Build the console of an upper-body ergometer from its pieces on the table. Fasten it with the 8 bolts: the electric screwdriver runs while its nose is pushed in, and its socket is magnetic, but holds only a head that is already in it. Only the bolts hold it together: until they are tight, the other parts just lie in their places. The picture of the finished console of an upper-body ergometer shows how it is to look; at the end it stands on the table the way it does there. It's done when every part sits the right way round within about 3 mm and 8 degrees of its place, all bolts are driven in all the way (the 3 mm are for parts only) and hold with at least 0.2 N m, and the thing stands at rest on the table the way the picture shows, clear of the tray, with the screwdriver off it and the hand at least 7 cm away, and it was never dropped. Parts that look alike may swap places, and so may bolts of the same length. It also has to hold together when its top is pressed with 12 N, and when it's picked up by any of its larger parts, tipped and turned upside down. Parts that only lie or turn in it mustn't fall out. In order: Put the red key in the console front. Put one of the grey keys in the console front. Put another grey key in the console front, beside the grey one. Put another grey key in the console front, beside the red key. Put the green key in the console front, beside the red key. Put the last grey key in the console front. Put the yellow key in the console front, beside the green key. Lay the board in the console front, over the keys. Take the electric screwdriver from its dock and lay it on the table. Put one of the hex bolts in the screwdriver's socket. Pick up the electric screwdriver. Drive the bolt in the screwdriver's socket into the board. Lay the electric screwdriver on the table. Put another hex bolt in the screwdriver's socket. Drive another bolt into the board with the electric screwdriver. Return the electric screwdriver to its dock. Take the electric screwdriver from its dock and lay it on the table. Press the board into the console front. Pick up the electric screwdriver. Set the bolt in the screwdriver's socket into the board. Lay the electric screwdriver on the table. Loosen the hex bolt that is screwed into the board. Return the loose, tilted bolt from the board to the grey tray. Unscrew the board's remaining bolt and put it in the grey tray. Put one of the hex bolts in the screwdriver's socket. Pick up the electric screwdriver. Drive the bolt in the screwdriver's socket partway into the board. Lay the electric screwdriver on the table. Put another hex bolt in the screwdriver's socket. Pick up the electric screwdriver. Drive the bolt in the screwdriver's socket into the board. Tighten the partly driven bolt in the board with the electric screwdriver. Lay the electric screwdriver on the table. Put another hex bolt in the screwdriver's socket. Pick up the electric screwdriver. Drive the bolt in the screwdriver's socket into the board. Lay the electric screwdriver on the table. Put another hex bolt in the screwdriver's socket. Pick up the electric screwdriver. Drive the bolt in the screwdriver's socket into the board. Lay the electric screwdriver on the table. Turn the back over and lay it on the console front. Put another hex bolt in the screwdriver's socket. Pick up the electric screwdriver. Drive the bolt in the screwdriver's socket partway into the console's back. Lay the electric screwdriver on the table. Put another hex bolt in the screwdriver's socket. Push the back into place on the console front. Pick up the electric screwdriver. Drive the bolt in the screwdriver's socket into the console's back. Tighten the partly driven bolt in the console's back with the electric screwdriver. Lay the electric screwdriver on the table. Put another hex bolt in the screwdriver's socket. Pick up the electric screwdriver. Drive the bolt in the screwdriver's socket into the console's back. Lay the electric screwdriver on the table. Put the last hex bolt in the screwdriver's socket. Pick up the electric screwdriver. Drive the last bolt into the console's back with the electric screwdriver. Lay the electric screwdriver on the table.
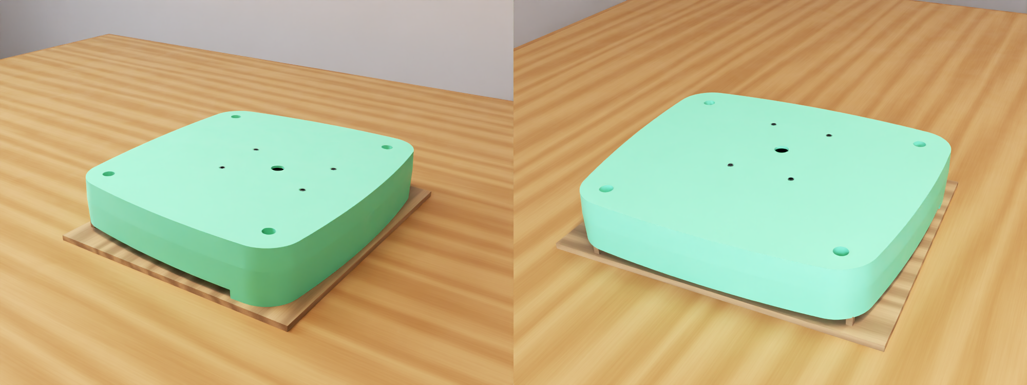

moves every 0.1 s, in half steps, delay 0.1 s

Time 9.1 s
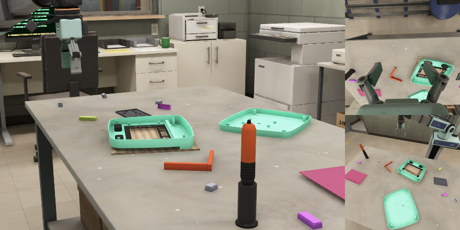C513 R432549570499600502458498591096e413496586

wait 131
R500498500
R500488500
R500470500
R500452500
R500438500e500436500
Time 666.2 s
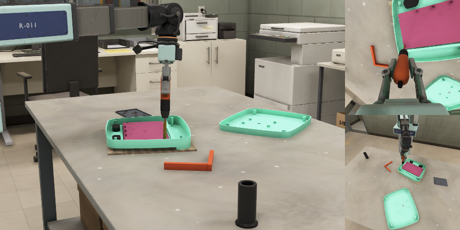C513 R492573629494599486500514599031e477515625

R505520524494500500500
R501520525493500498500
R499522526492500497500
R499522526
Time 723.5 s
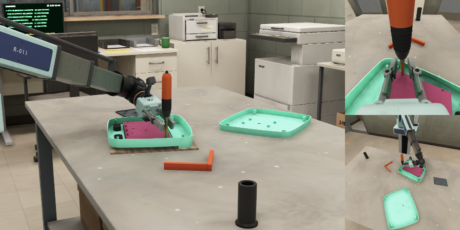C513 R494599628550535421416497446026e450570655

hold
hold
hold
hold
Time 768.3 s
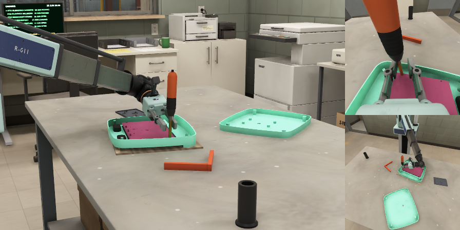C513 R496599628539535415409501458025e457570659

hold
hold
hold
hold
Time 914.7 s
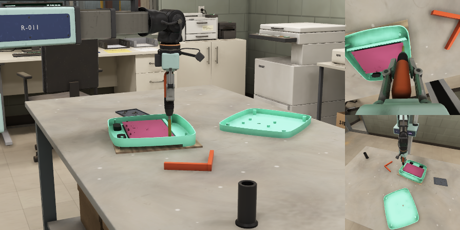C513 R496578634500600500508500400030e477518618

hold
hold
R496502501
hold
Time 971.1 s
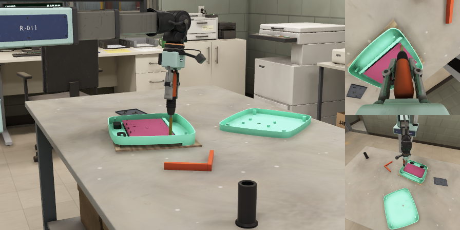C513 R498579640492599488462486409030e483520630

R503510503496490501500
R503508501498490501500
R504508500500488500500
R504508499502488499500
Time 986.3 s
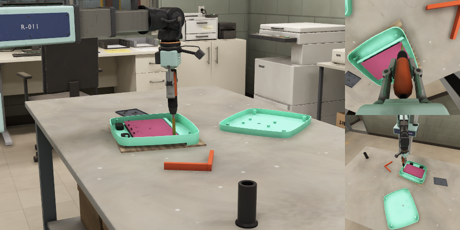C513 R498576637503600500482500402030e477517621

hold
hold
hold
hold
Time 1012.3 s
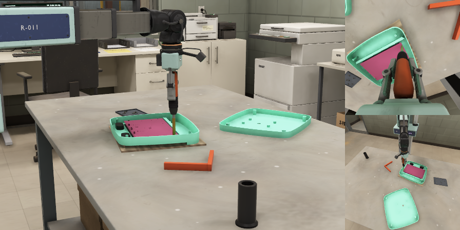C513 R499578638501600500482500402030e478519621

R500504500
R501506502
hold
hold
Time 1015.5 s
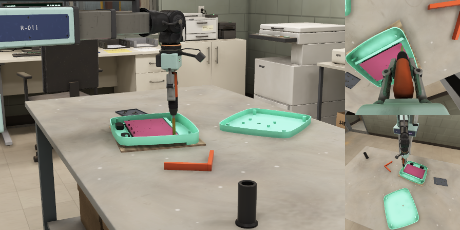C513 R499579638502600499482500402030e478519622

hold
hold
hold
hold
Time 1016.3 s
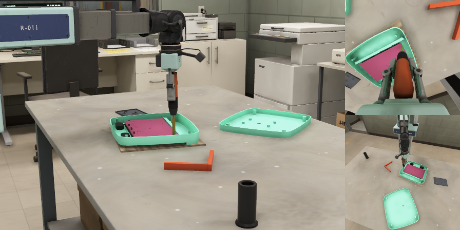C513 R499579638502600499482500402030e478519622

hold
hold
hold
hold
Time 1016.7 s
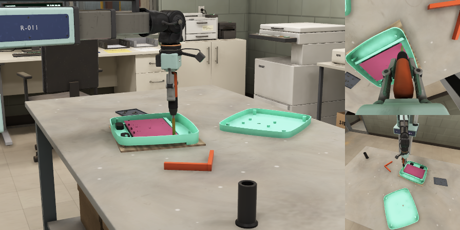C513 R499579638502600499482500402030e478519622

hold
hold
hold
hold
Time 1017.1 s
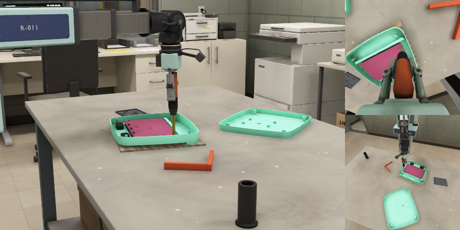C513 R499579638502600499482500402030e478519622

hold
hold
R503502501
hold
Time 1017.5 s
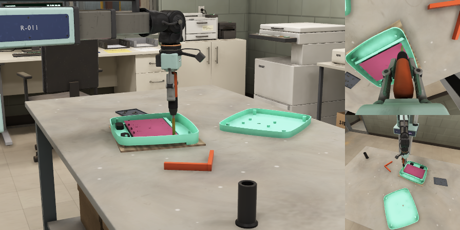C513 R499579638502600499482500402030e478519622

hold
R504502500
hold
hold
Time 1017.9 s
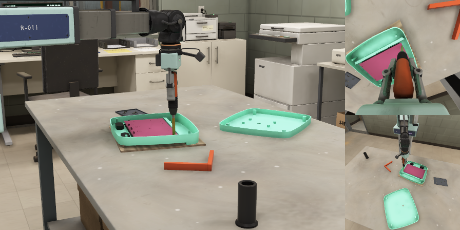C513 R499578638502600499482500402030e478519622

hold
hold
hold
R503504501
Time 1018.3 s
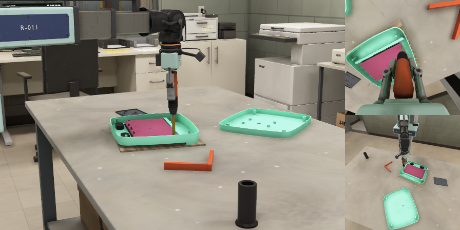C513 R499578638502600499482500402030e478519622

hold
hold
hold
hold
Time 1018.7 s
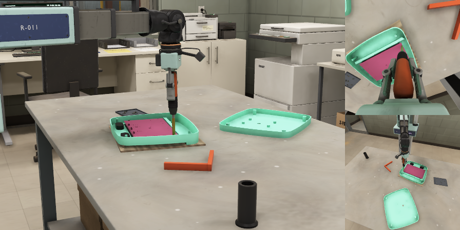C513 R498578638502600499482500402030e478519622

hold
R503504503
hold
R503504503
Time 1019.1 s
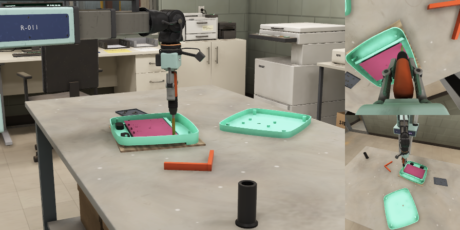C513 R498578638502600499482500402030e478519622

hold
hold
hold
hold
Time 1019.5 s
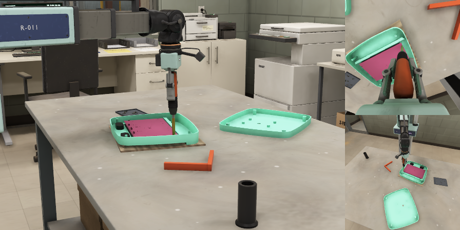C513 R498578638502600499483499401030e478519622

hold
hold
hold
hold
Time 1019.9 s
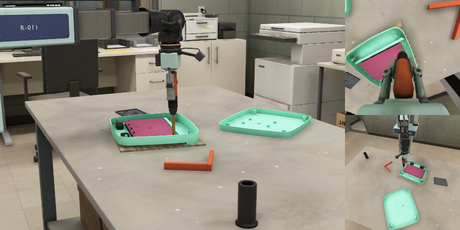C513 R498578638503600499483499402030e477519622

hold
hold
hold
hold
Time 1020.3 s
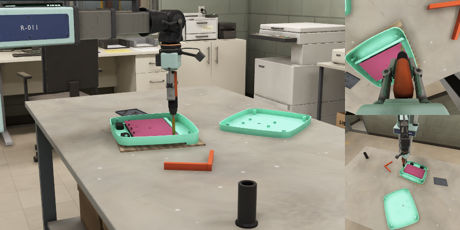C513 R498578638502600499483499401030e478519622

hold
hold
hold
hold
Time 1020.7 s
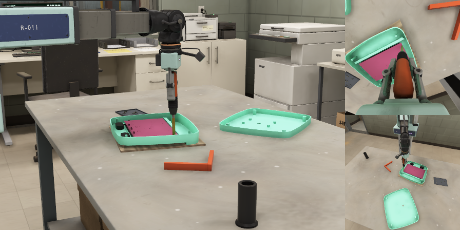C513 R499578638502600499483499401030e478519622

hold
hold
hold
hold
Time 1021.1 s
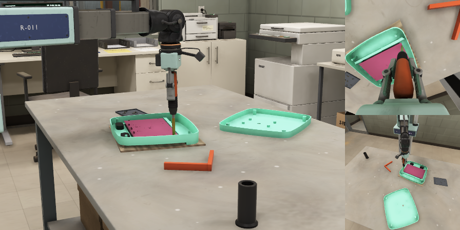C513 R498578638502600499483499402030e477519622

hold
hold
hold
R503506501
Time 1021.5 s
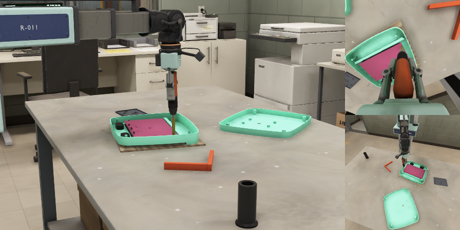C513 R498578638502600499483499401030e478519622

hold
hold
hold
hold
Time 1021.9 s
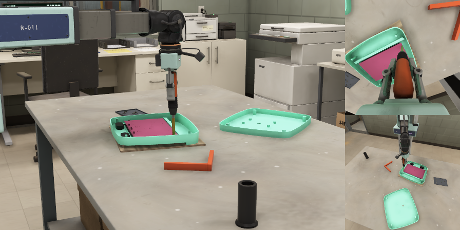C513 R498579638502600499484499401030e477519622

hold
hold
hold
hold
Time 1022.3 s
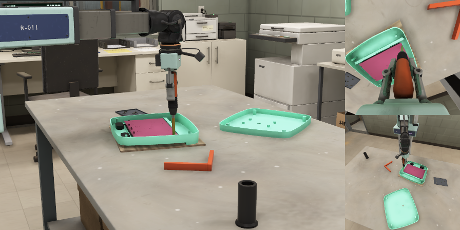C513 R498578638503600499482499402030e477519622

hold
hold
hold
R505504502
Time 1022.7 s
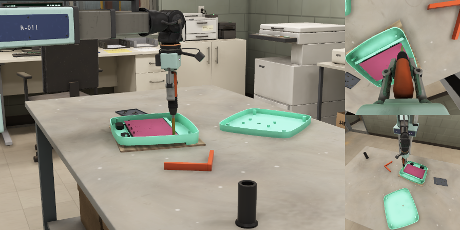C513 R498578638503600499482499402030e477519622

hold
hold
hold
hold
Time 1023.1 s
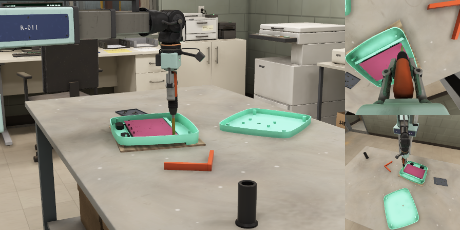C513 R498578638502600499482499402030e478519622

hold
hold
hold
hold
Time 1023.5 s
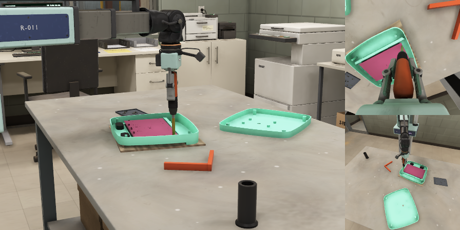C513 R499578638502600499482499402030e478519622

hold
hold
hold
hold
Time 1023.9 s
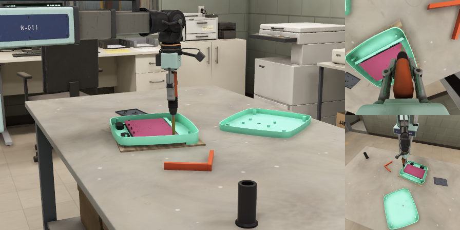C513 R499578638502600499482499402030e478519622

hold
hold
R503502501
hold
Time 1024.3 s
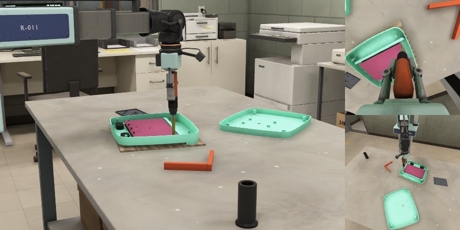C513 R499578638502600499482499402030e478519622

hold
hold
hold
hold
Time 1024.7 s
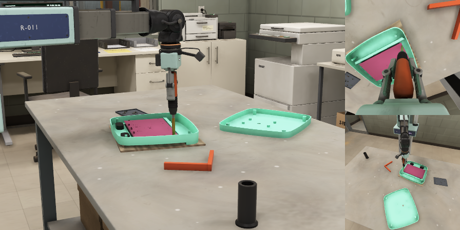C513 R498578638502600499482499402030e477519622

hold
hold
hold
hold
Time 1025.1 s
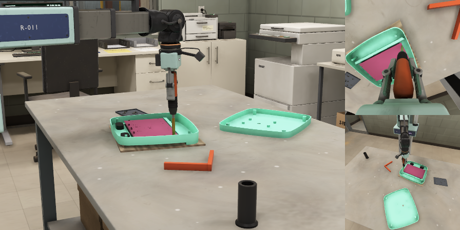C513 R498578638502600499482499402030e477519622

hold
hold
hold
hold
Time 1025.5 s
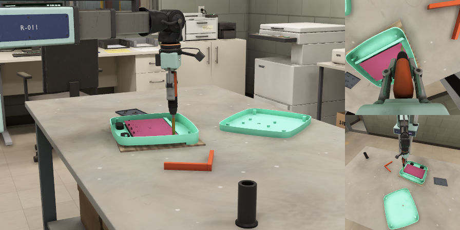C513 R498578638502600499482499402030e477519622

hold
hold
hold
hold
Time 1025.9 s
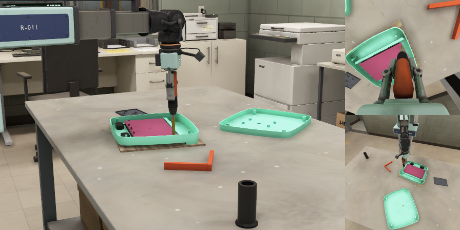C513 R498578638502600499482499402030e477519622

hold
hold
hold
hold
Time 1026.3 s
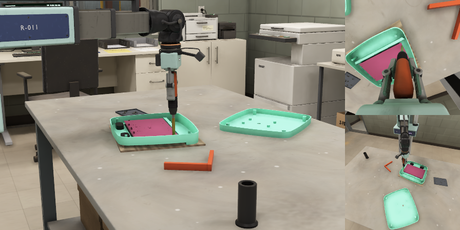C513 R498578638502600499482499402030e477519622

hold
R505506502
hold
R505504502
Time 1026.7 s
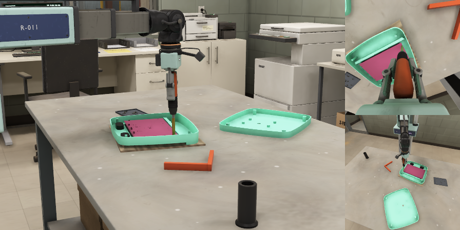C513 R498578638502600499482499402030e477519622

hold
hold
hold
hold
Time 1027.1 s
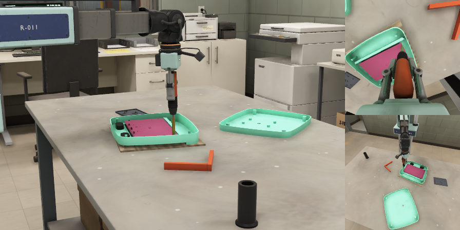C513 R498578638502600499483499402030e477519622

R503504501
hold
hold
hold
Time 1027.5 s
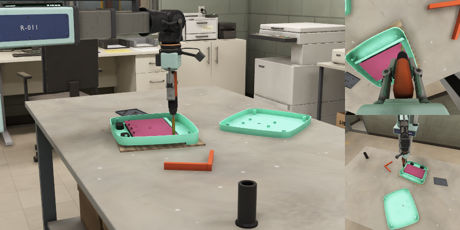C513 R498578638502600499483499402030e478519622

hold
R503506501
hold
R505504502
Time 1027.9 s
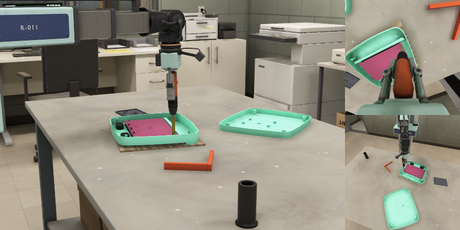C513 R498578638502600499484499401030e478519622

hold
hold
hold
hold
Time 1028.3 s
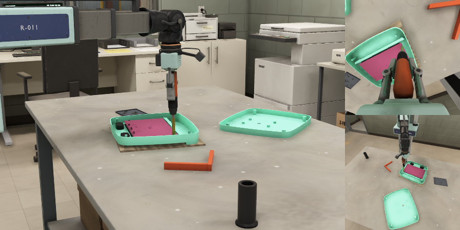C513 R498578639502600499482499402030e478519622

hold
hold
hold
hold
